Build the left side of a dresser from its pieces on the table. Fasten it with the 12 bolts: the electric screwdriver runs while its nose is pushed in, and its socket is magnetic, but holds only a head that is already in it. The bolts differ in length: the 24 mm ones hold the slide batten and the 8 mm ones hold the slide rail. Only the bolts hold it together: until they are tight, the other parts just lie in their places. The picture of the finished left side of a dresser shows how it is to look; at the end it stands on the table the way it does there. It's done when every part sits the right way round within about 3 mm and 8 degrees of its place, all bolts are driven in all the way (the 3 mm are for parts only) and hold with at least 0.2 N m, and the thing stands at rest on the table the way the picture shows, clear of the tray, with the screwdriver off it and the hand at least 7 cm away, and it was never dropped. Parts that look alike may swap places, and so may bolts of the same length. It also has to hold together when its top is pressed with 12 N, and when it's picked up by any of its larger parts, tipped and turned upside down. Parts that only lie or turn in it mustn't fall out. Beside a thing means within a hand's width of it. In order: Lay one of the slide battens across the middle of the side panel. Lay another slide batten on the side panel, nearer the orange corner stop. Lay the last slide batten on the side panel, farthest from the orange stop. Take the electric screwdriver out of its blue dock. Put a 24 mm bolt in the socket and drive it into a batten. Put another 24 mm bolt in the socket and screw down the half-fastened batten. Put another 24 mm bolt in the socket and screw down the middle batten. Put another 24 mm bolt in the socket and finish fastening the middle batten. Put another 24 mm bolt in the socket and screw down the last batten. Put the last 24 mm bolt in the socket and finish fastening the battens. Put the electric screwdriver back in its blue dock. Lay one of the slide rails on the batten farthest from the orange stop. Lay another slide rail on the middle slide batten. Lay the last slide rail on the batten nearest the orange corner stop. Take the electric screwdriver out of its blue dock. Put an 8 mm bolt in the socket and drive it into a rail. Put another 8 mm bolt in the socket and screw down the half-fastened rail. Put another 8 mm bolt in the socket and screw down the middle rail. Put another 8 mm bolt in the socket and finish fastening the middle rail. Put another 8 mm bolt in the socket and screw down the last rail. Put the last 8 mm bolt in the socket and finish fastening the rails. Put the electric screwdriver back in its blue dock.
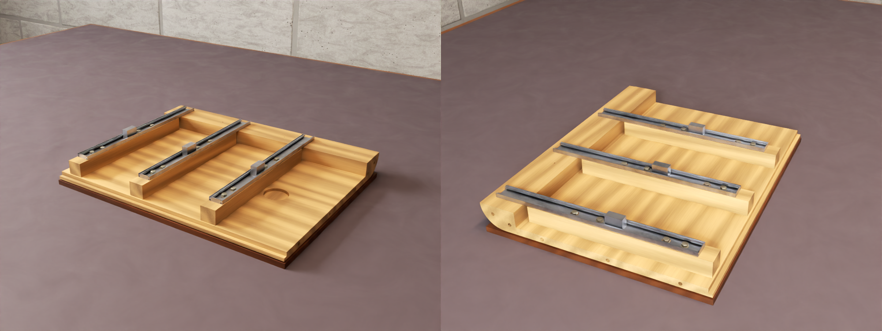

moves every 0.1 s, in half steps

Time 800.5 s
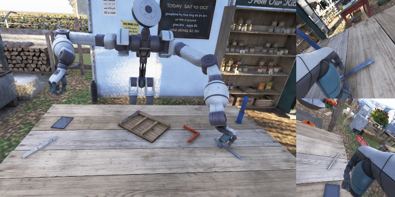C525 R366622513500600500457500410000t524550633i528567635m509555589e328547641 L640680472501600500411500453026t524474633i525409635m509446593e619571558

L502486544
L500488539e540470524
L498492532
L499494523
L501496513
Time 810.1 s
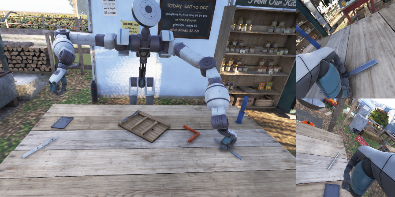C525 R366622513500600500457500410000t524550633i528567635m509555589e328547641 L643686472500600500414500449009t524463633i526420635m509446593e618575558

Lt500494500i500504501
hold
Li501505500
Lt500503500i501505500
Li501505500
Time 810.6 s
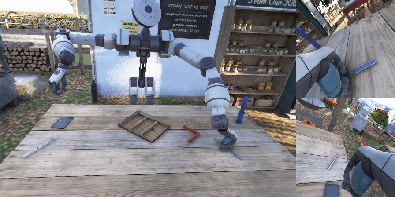C525 R366622513500600500457500410000t524550633i528567635m509555589e328547641 L643686472500600500414500449002t524458633i527426635m509446593e618575558

Lt500502500i500499500
Lt500497499i500502499m500500499
Lt501492498i501504498m500501496
Lt501491497i501507498
Lm500500496
Li501507497m500500496
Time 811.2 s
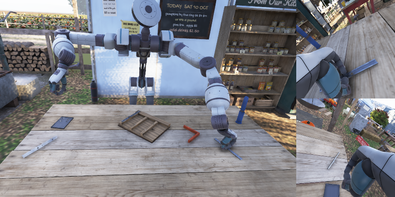C525 R366622513500600500457500410000t524550633i528567635m509555589e328547641 L643686472500600500414500449001t524459633i527427635m509446589e618575558

Lm500500496
Lm500500496
Lm500500496
Lm500500496
Lm500500496
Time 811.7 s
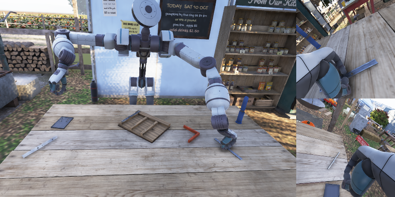C525 R366622513500600500457500410000t524550633i528567635m509555589e328547641 L643686472500600500414500449001t524459633i527428635m509446582e618575558

Lm500499497
Lm500499498
Lm500498498
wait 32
Li501507496
hold
hold
hold
L500500500
L501498498
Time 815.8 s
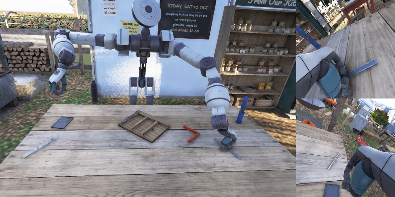C525 R366622513500600500457500410000t524550633i528567635m509555589e328547641 L643686472500600500414500449002t524459633i527427635m509444578e618575558

L503496499
L500490500
L500482500
L498468499
L500456500
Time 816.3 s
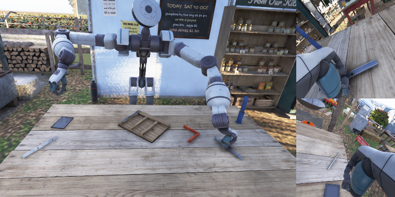C525 R366622513500600500457500410000t524550633i528567635m509555589e328547641 L643683472500600500414500449002t524459633i527428635m509444578e619573559

L492446503505506504500
L484442509509514510500
L474448511511522515500e529452514
L467464513514528519500
L462476515517530522500
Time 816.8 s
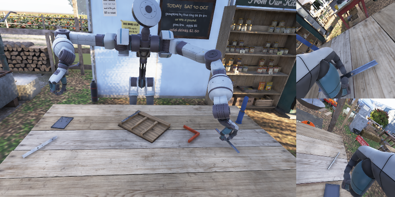C525 R366622513500600500457500410000t524550633i528567635m509555589e328547641 L639670474493600506409496459002t524459634i527428635m509444578e626563562

L458478513517530522500
L459478512517532522500
L460478510515532521500
L458476509515532523500
L457476511513532522500
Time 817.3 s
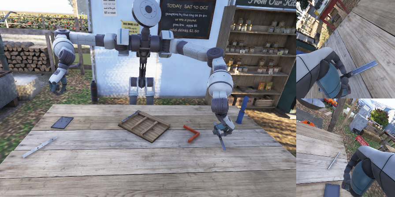C525 R366622513500600500457500410000t524550633i528567635m509555589e328547641 L627664478478594525403480487002t524459634i527428635m509444578e629559565

L456480513513532520500e507484505
L455484515513532520500
L455486515513532522500
L459488516513532522500
L459490516511532522500
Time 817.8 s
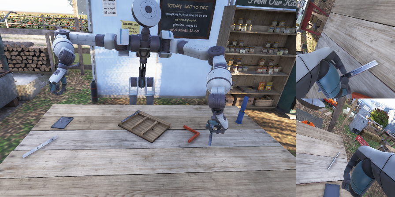C525 R366622513500600500457500410000t524550633i528567635m509555589e328548641 L616659482471586541407465510002t524459634i527428635m509444578e631557566

L459488516511534522500
L455484515511534522500e502492501
L455484516511534522500
L455486516509534521500
L457486517509532521500
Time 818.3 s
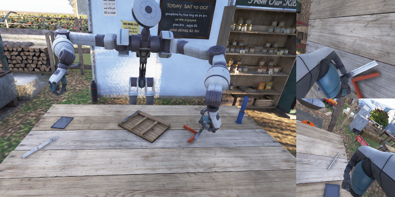C525 R366622513500600500457500410000t524550633i528567635m509555589e328548641 L604655487472576559424445534002t524459634i527428635m509444578e632556567

L457488517506532522500
L456488519506534522500
L456490519506534522500e500498500
L452490518507534520500
L451490515506534522500
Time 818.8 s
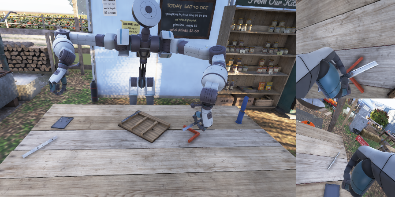C525 R367622513500600500457500410000t524550633i528567635m509555589e328548641 L592652492479567571448431550002t524459634i527428635m509444578e632556567

L453494516504534521500
L455494516504534521500
L453494516503534520500
L453496516503534520500
L450494517503534520500e493504495
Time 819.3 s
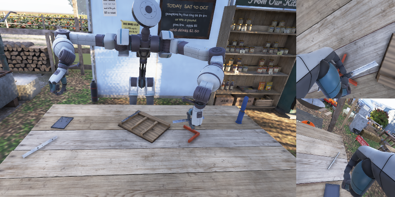C525 R367622513500600500457500410000t524550633i528567635m509555589e328548641 L581650496491562578479423560002t524459634i527428635m509444578e632558566

L450494519503534520500
L450492517502534522500
L454494518502534522500
L457492517500534522500
L457496517498534521500e494506498
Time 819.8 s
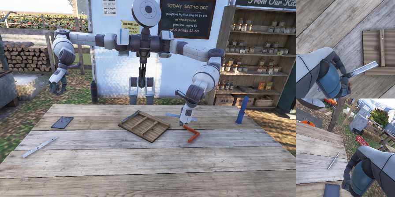C525 R366622513500600500457500410000t524550633i528567635m509555589e328548641 L569648501504561579513421560002t524459634i527428635m509444578e630561565

L454498518498534521500
L451498519498534521500
L452502524498534521500
L450500523498534521500
L453500522496534520500
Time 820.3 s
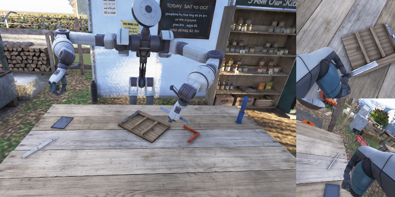C525 R366622513500600500457500410000t524550633i528567635m509555589e328547641 L557648506517565574545428553002t524459634i527428635m509444578e628564564

L453500522496534522500e495510496
L452500524496534522500
L452502524494534521500
L453502520494534521500
L455504521494534521500
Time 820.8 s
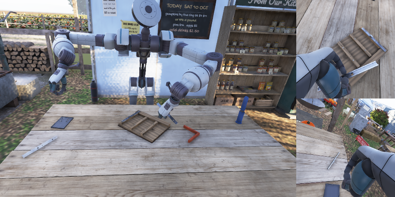C525 R366622513500600500457500410000t524550633i528567635m509555589e328548641 L546649511526572564569440540002t524459634i527428635m509444578e627567563

L458504520494532521500
L458502520492532520500e493514497
L458504520492532520500
L456504519491534522500
L455506521491534522500i501507497
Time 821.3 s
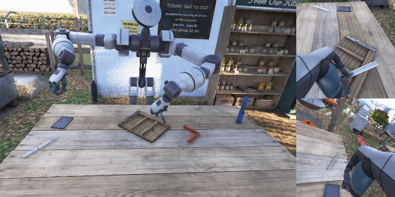C525 R366622513500600500457500410000t524550633i528567635m509555589e328547641 L534650515529582549589459517002t524459634i527428635m509444578e625572563

L453506522489532522500
L453506522489532522500e491516496
L454510525490532520500
L454508523487532521500
L456508523487532521500
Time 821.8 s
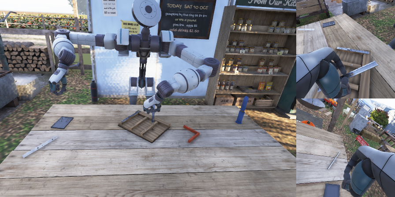C525 R366622513500600500457500410000t524550633i528567635m509555589e328548641 L521653520525592531597476493002t524459634i527428635m509444578e622577562

L461508523487532521500
L461512523487532521500
L459512522485532522500e493522501
L457512522485530522500
L456510519485530522500
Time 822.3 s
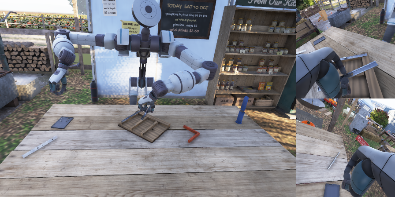C525 R366622513500600500457500410000t524550633i528567635m509555589e328548641 L511655525515598515595490469002t524459634i527428635m509444578e620583562

L460514520487530521500
L461516521486528518500
L470524516490522515500
L477536510493514512500e490522503
L488538504
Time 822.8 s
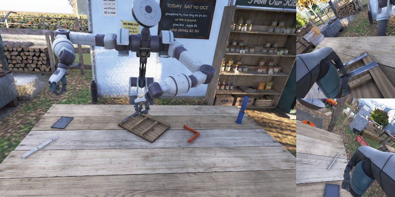C525 R366622513500600500457500410000t524550633i528567635m509555589e328548641 L501660528501600502586500449002t524459634i527428635m509444578e617591563

L496530500497502501500
L500518500
hold
hold
hold
hold
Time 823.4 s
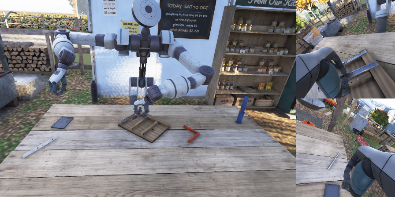C525 R366622513500600500457500410000t524550633i528567635m509555589e328547641 L500666529500600500585500447002t524459634i527428635m509444578e617593563

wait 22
L500502500
L502512501500502500500
L506528502
L506538502
L504542501498502499500
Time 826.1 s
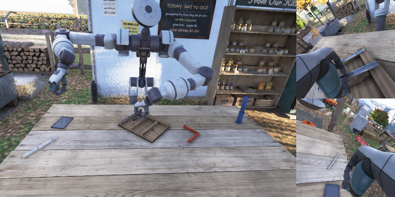C525 R366622513500600500457500410000t524550633i528567635m509555589e328547641 L501669529500600500585500447002t524459634i527428635m509444578e616595564

L501536498
L501528498t500492497
L500516500
hold
hold
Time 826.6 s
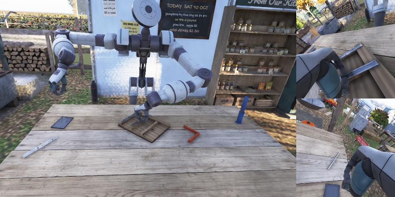C525 R366622513500600500457500410000t524550633i528567635m509555589e328547641 L501677529500600500584500446002t523458634i527428635m509444578e615598565

hold
hold
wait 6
Lt502493496
hold
hold
